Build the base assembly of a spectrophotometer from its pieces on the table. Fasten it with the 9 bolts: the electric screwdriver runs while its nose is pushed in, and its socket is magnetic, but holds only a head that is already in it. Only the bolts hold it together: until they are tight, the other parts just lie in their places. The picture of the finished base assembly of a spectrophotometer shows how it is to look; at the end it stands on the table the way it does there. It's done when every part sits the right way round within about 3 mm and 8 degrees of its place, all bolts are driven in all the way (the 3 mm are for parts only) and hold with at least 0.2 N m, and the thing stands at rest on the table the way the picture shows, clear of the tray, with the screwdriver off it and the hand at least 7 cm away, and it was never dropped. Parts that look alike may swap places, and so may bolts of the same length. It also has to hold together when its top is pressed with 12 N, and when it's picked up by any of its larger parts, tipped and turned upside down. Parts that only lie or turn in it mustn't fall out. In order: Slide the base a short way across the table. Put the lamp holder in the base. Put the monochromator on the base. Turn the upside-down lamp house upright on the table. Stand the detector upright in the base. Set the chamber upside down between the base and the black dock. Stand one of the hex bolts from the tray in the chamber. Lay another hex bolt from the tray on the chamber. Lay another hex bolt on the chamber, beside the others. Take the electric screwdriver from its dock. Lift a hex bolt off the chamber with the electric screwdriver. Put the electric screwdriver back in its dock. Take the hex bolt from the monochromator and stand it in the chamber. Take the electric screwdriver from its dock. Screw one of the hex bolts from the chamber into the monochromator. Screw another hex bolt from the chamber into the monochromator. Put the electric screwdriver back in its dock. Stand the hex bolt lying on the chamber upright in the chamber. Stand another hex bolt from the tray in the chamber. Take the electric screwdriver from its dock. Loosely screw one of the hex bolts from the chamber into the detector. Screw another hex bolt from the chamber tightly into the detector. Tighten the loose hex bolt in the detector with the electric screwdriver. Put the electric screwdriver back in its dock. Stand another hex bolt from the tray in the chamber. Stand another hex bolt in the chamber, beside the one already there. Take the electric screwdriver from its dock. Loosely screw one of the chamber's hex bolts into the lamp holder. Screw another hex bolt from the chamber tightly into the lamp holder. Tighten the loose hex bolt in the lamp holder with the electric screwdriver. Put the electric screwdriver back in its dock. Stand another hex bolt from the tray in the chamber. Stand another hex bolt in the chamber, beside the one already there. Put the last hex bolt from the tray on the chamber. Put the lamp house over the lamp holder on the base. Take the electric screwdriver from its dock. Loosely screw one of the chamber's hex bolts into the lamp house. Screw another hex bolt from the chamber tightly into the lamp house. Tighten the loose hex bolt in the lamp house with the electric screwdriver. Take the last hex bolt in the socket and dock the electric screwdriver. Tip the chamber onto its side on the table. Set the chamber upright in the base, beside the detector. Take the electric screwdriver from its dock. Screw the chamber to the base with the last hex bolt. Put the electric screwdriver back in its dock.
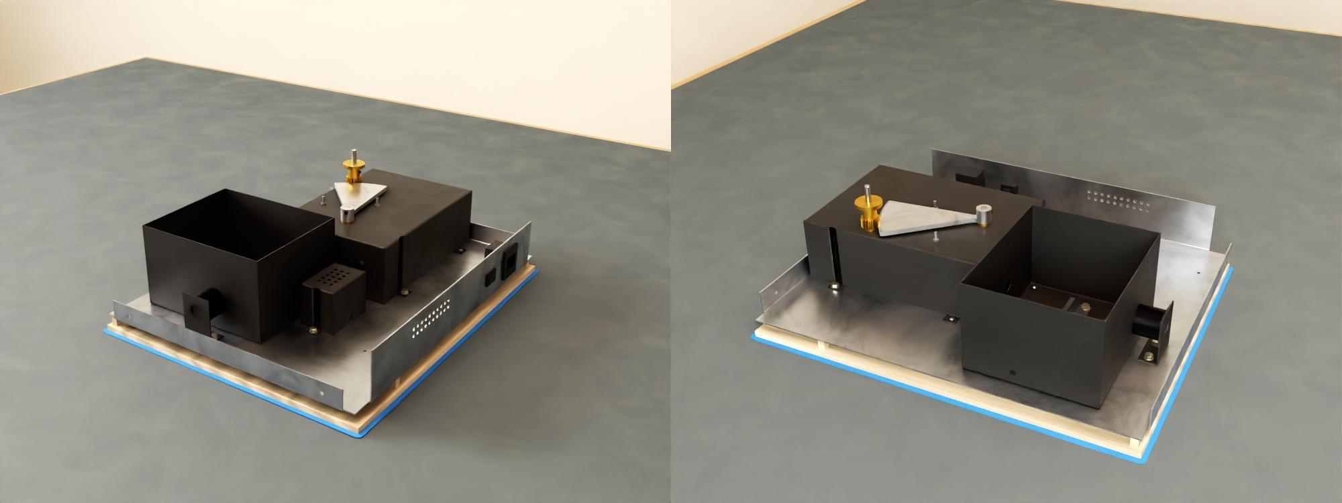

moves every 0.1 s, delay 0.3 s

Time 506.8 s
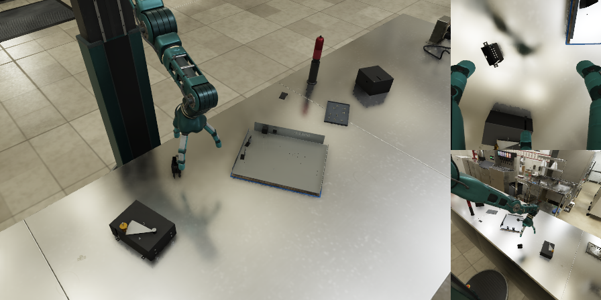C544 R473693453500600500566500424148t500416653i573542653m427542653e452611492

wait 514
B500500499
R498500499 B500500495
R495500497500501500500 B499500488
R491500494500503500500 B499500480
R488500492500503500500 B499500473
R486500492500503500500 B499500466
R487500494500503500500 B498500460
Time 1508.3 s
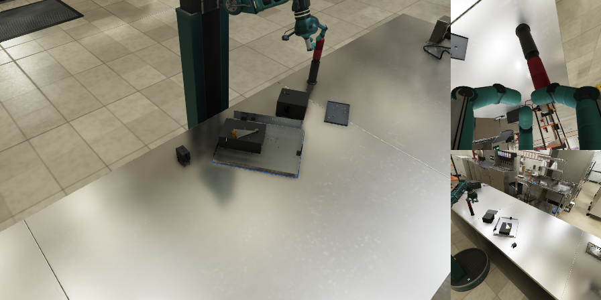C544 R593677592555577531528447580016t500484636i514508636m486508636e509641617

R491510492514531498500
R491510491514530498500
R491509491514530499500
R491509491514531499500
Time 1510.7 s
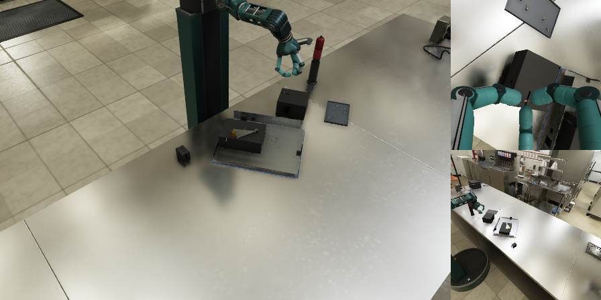C544 R570701567520590462447477418016t500484636i514508636m486508636e505641622

R492508489515531501500
R491508490515529501500
R492508490514527501500
R494507491512523501500
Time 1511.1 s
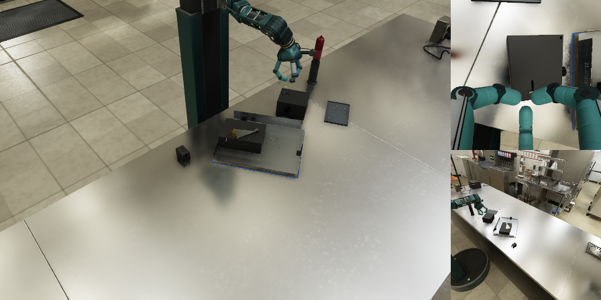C544 R566705562505597478415493448016t500484636i514508636m486508636e509641617

R495505494509518501500
R497502497505511500500
R499501499
hold
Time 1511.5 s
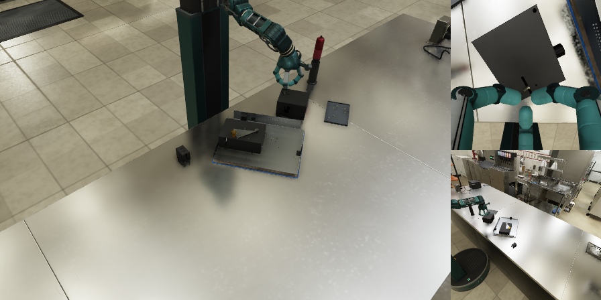C544 R563708559500600497402499482016t500484636i514508636m486508636e511641613

hold
hold
hold
hold
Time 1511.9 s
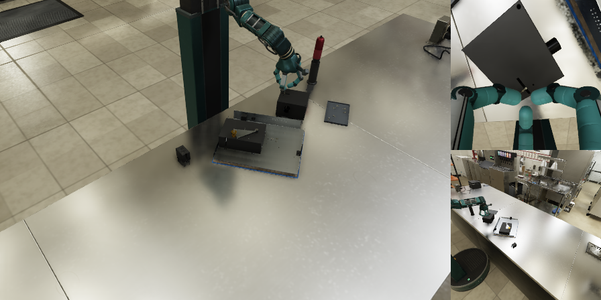C544 R562709559500600500401500488016t500484636i514508636m486508636e511641613

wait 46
R500501500500499500500t500501500i499499499m501499499
R500502500500496500500t500504498i495497497m505497497
R500503500500492500500t500507496i490494494m510494494
R500504500500489500500t500509495i489494492m511493492
R501505500500487500500i492495495m508495495
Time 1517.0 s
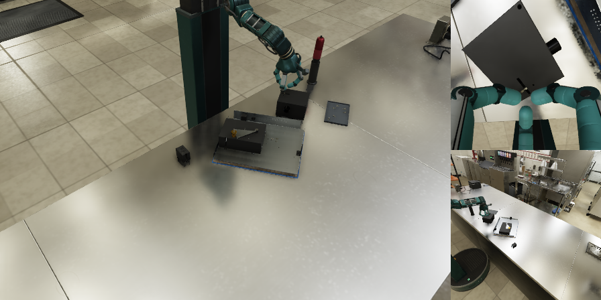C544 R562709559500600500401500487015t500484636i514508636m486508636e512641612

R501505500500485500500t500495504i504502504m495503504
R500506501500486500500
R500506501500490500500
R500506500500494500500
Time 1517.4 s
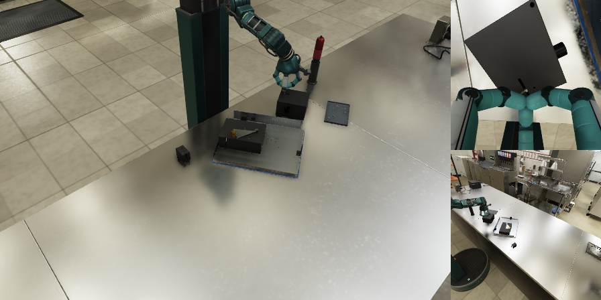C544 R562711559500600500405500470000t500492632i507504632m493504632e513641609

R500507500500497500500
R500508500
R500508500
R500506500
